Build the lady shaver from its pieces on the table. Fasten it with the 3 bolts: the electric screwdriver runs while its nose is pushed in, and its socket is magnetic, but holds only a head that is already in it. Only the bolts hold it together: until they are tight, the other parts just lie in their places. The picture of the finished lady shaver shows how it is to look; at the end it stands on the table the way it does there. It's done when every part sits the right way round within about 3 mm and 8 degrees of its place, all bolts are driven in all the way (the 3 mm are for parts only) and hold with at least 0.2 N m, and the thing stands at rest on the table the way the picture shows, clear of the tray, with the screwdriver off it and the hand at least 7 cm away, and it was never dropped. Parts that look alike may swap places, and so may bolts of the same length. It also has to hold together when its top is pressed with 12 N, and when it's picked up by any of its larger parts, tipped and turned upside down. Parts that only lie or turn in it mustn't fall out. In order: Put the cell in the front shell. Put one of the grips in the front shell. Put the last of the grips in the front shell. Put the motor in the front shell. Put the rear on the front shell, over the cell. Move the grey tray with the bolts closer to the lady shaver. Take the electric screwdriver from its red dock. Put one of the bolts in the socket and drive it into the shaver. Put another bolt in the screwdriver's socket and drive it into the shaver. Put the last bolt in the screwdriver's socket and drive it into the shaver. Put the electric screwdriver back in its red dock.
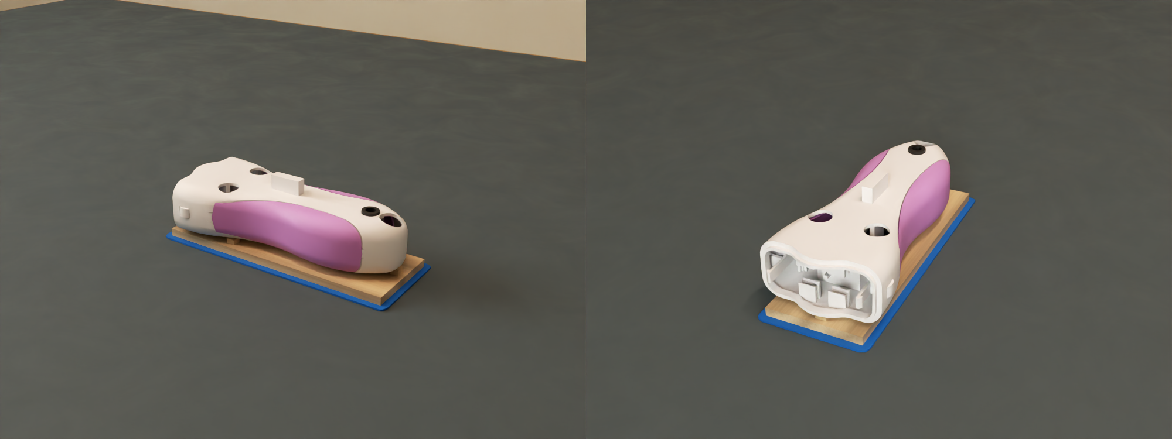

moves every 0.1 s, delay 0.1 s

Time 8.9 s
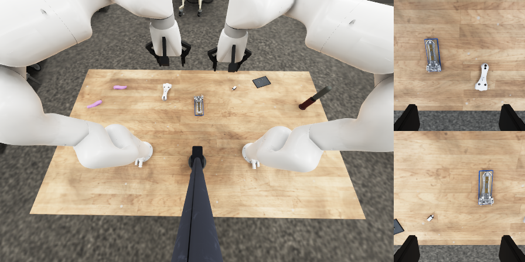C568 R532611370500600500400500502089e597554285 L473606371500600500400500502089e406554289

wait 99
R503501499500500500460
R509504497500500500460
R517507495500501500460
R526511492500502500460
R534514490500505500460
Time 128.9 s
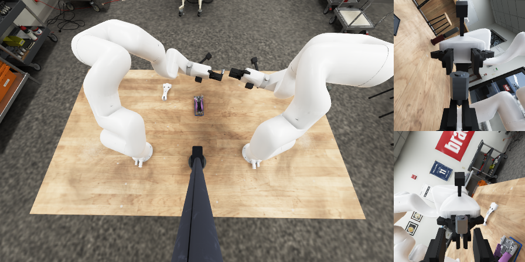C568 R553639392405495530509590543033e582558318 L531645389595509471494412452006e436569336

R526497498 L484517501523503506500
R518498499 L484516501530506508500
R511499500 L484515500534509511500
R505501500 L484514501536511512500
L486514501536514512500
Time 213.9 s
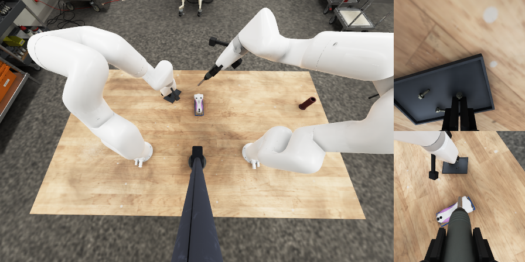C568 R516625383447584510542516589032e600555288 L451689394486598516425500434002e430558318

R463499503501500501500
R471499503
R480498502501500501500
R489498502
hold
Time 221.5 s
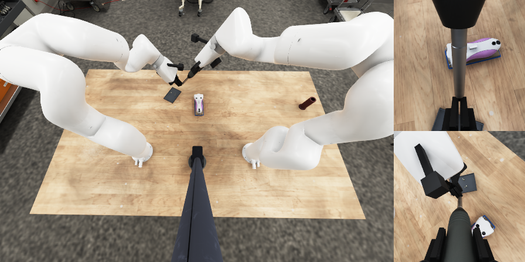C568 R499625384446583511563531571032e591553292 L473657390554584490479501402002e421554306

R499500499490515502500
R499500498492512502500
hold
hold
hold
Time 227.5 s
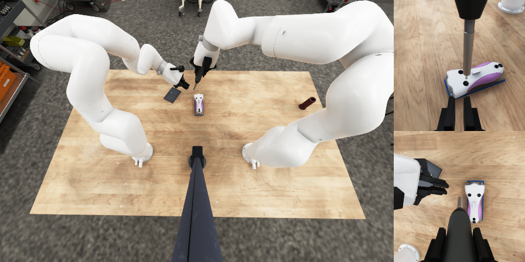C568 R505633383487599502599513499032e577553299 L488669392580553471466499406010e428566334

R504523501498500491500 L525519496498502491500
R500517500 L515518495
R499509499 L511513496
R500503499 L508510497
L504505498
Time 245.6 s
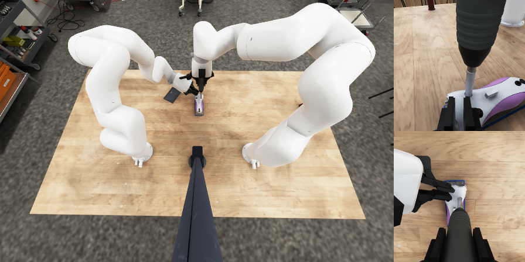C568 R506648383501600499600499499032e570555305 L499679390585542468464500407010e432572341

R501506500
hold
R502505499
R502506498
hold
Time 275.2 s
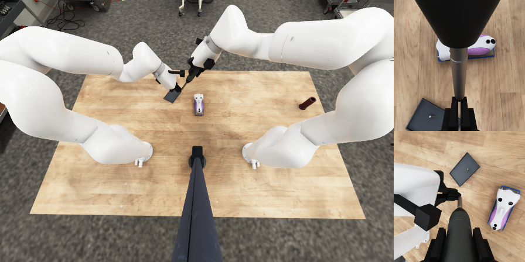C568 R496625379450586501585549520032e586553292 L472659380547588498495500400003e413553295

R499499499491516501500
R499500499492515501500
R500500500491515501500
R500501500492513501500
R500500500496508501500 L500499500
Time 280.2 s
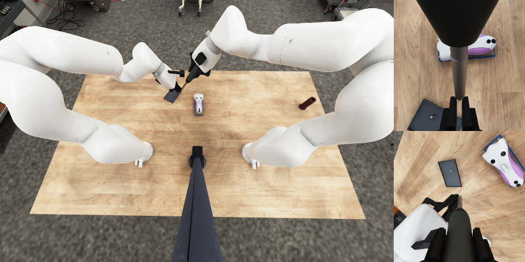C568 R496625379450586503565540435032e585553290 L472659380547588498494501400010e414553295

L489500500
R502498500500500499500 L492502498500500497500
R504495501500500497500 L501504494499500492500
R504498503500500492500 L511506490499499487500
R503507505499500484500 L520507487499498483500
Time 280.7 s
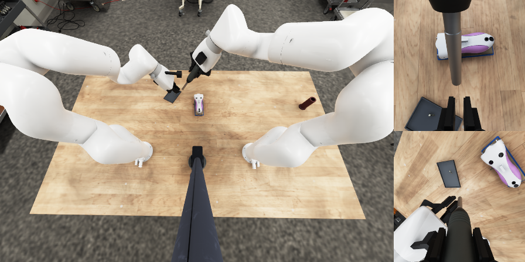C568 R497624379453588503566538435032e584553291 L470660379554584498494501400010e412553295

R503519506498500476500 L528511483499499480500
R503523508499500471500 L532511485499499479500
R503526507499500475500 L534514485499499479500
R502527505500499483500 L536515484499499479500
R502523503500500491500 L534517486499498482500
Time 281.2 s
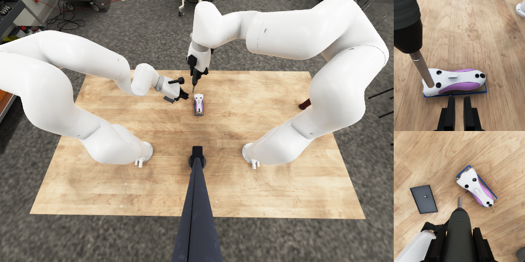C568 R499635383493600501575506435032e571555304 L487666370581558497496500400010e422554305

R500518499 L532519489500498486500
R500509499 L526518493500499491500e534511522
R500504499 L518517497
L511514500500500498500
L508511498
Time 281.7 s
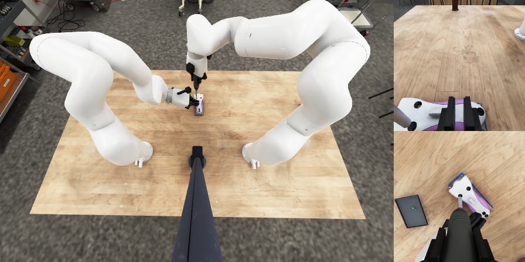C568 R499642383499600501576502435032e570555305 L501676366590543499498500400010e437559315

L505506500
hold
hold
hold
hold
R500499500500500499500
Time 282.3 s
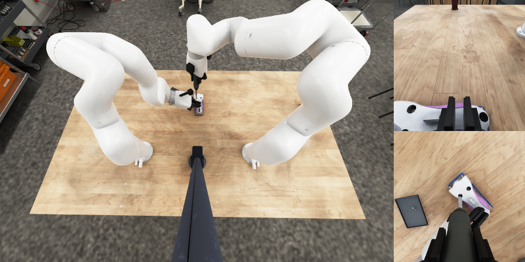C568 R499642383498600501576502435032e570555305 L503678366591542498498500400010e439560316

hold
hold
R500499500
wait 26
R501501499500500501500
R501503499500501501500
R501504500
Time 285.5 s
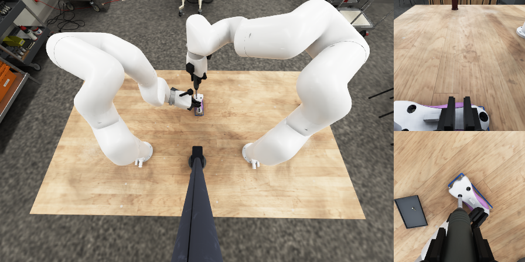C568 R499643382499600501576501434032e570555305 L502678366591542498498500400010e439560316

R500504500
R500505500
R499504500
R500503501
R500503501
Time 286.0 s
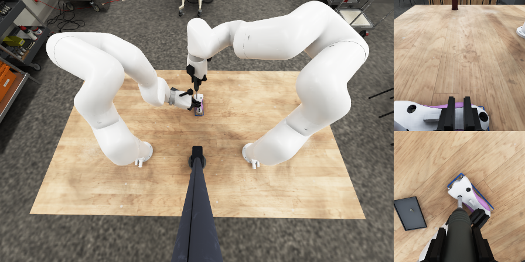C568 R499645382499600501575501434032e569555306 L502678366591542498498500400010e439560316

R501502501
R500501500
R499500500
R499501499
R500501499
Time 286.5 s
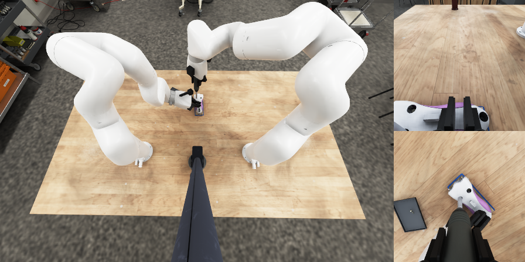C568 R499647383499600501575501434032e569556306 L502678366591542498498500400010e439560316

R501501500
hold
R500500502
R500500501
R500501500
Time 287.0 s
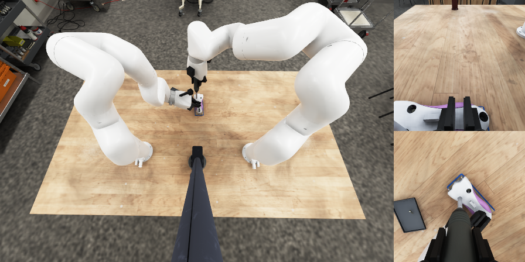C568 R499648383499600500575501434032e569556306 L502678366591542498498500400010e439560316

R500501499
R500503499
R500503500
R500503500
hold
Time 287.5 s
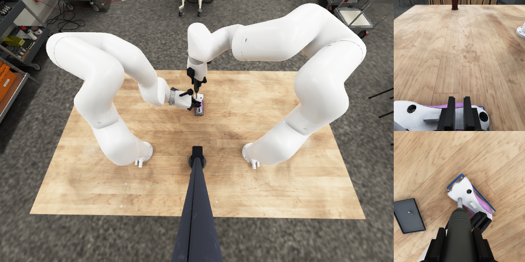C568 R499649383499600501575502434032e569556306 L502678366591542498498500400010e439560316

hold
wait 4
R500500500
R500501500
hold
R500500500
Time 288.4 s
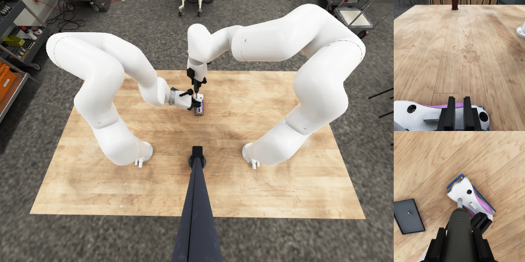C568 R499650382498600501575501434032e568556307 L502678366591542498498500400010e439560316

hold
hold
hold
hold
hold
hold
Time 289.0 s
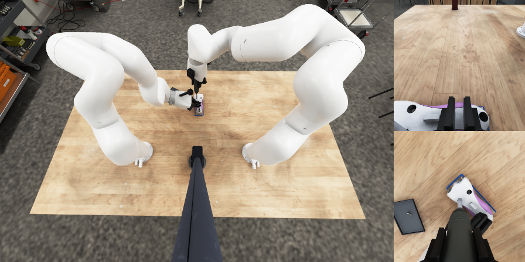C568 R499650383498600501575502434032e568556307 L502678366591542498498500400010e439560316

hold
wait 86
L496497499
L491494498
L485489500499500501500
L480485502497499503500
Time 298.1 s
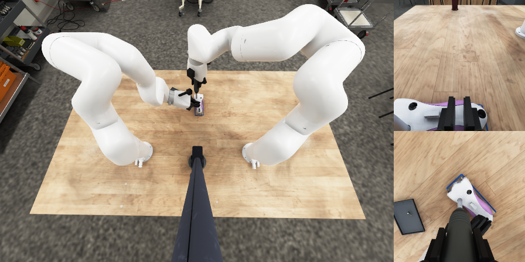C568 R499650383498600501575502434032e568556307 L500676366591542498498500400010e435558314

L477490507491497508500
L477499512484496513500
L478504516480494516500
L479507518480492518500
R500496500 L481509518480490519500
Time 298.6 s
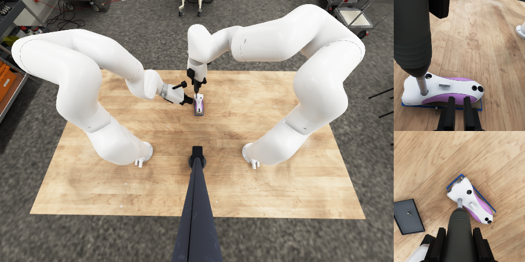C568 R499650383498600501575502434032e568556307 L487674371580559493509475404010e429556311

R500491501 L481509518481489520500
R500485500 L482508517482488521500
R501482499 L483506516483487521500
R500478500500501503500 L484505515485486521500
R497473502498503508500 L484504517486485521500
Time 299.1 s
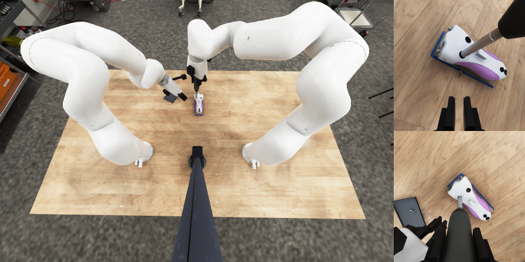C568 R500644382498600501575502434032e571555304 L477678380556581484544454422010e433557314

R495471503496506515500 L485504517487484522500e518507507
R493474502494508520500 L484502518488483523500
R492475504494508520500 L485500518490482524500
R492476504494507517500 L483499518491481525500
R494481503496505512500 L484498516493481525500
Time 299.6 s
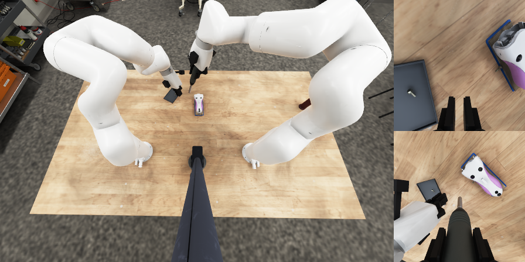C568 R496630384468595494564517425032e576554300 L468679390524594477582468453010e443562318

R497487503498502506500 L484498515495482524500
R498493501 L487503511497485520500e525515506
L491510505498489515500
L495513500499494509500
L498513498
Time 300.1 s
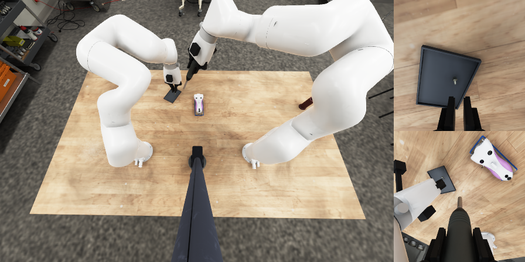C568 R495625385460592493560520422032e576554300 L462681396496596473598499480010e454568321

L499509497
hold
hold
hold
hold
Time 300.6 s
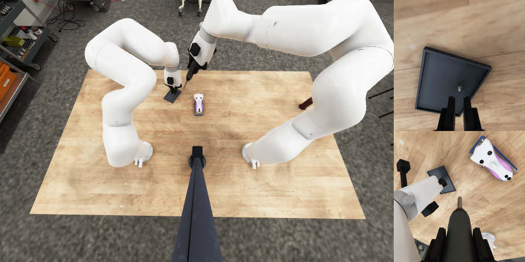C568 R495625385460592493560520422032e576554300 L461684395495596473598500480010e455569322

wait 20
L500502500
L500506499
L499510498
L499510497500499501500
L500508498
